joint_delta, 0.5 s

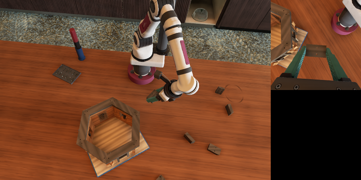R joints -28 22 103 -44 98 -53, 274 78 209, -28 -41 -87, -82 57 0, 54. Camera 707 46 936, -53 -6 -85, -12 99 0

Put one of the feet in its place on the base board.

R631386635410341301491
